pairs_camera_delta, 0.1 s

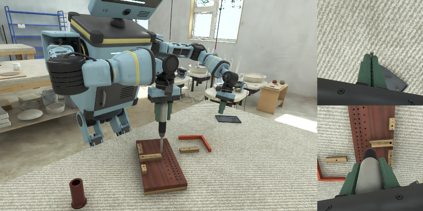R 16 46 745, -4 93 37, -93 10 -35, 35. L 374 37 1165, -21 96 18, -38 -25 89, 2. Base. Camera 1303, 4 -93 -37

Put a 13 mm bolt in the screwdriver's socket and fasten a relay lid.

R: position x=+1 y=+1 z=+0 grip=-34 | L: position x=-41 y=+1 z=-35 rotation rx=-4.7 ry=-5.1 rz=+5.5 grip=-2
